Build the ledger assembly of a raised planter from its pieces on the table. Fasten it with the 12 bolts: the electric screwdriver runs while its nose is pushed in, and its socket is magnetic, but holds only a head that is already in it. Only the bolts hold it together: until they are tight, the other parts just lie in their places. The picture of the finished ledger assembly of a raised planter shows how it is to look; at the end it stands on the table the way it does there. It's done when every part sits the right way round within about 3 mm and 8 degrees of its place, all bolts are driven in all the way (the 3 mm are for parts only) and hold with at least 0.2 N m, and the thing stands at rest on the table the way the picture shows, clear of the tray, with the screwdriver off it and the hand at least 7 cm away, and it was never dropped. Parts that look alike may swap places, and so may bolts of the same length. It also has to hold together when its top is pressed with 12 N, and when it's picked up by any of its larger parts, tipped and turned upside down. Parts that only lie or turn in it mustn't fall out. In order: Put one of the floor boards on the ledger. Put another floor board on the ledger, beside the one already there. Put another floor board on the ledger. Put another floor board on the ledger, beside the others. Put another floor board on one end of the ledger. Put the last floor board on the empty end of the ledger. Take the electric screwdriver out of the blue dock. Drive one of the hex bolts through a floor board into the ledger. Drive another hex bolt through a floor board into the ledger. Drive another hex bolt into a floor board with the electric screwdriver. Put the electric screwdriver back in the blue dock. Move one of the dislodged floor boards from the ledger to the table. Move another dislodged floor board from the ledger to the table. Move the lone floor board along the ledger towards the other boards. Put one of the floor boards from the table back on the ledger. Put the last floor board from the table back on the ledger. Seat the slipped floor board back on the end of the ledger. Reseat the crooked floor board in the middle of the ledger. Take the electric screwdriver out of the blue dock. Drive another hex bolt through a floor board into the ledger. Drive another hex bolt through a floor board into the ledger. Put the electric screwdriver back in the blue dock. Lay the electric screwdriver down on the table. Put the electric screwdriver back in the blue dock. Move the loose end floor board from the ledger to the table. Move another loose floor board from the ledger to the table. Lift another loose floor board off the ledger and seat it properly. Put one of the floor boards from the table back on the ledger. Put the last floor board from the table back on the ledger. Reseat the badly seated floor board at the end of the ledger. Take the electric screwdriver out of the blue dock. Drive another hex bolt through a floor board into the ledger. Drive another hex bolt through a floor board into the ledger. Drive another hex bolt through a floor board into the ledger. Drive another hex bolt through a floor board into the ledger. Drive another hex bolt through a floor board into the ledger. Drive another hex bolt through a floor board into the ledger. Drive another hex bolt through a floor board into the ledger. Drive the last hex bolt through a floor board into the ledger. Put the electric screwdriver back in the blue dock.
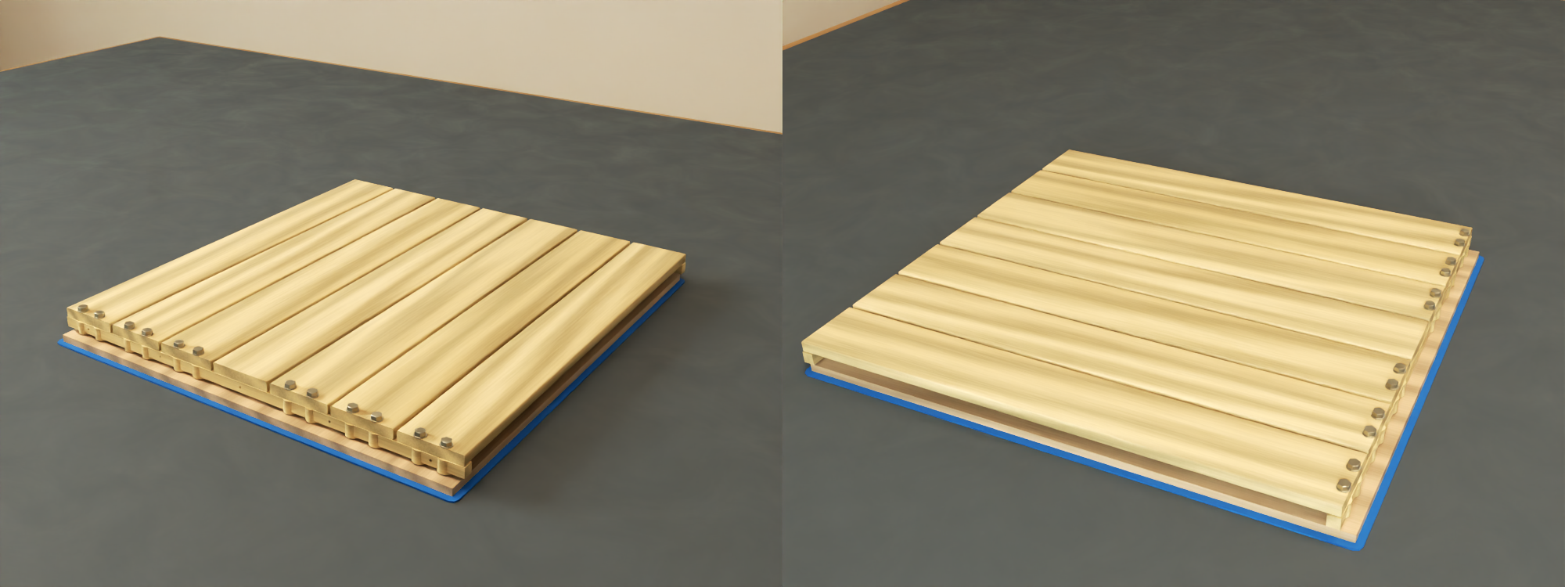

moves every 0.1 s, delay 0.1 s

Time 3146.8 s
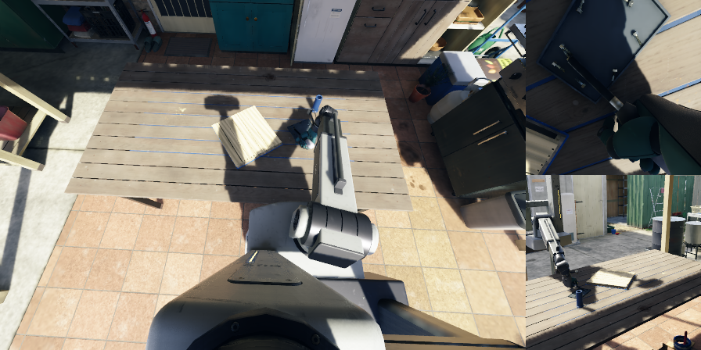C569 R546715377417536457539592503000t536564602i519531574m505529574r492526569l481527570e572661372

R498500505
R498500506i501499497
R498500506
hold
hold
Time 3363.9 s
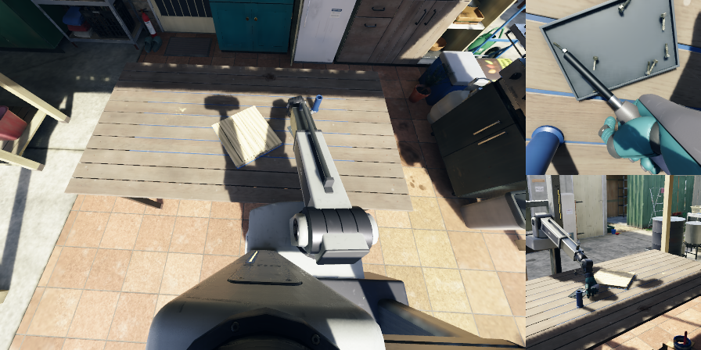C569 R557716441546537581464591479000t535565602i518532574m505529574r492526568l481527569e542662385

R504500497
R503499498
hold
hold
hold
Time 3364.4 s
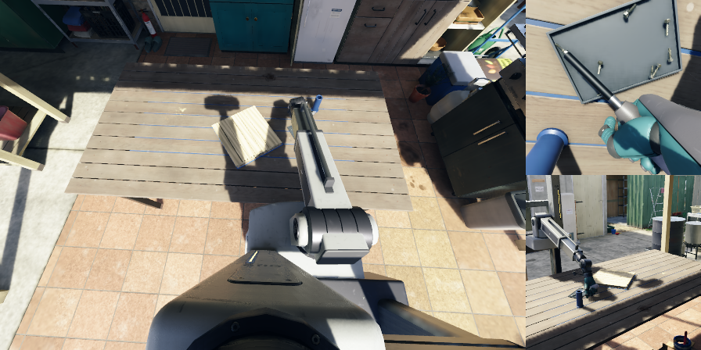C569 R558715440546537581464591479000t535565602i518532574m505529574r492526568l481527569e542662384

Rl502501478
Rr499502485
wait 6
Rl501500478
hold
hold
hold
hold
hold
Rr500502485
hold
hold
hold
hold
Rl502501478
hold
hold
hold
hold
hold
R501500500
R502500499
R502500498
Rl501500478
hold
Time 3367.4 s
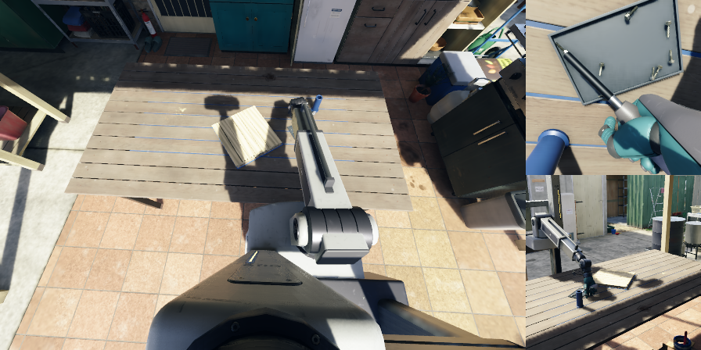C569 R559716440546537581464591479000t535565602i518532574m505529574r491526568l481527569e543662384

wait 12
Rl502501478
hold
hold
hold
hold
hold
hold
hold
Rl501500478
hold
hold
hold
Rr499501485
hold
hold
R503500501500502501500
R508500502500505501500
R508499502r500502485
R504499501500502500500
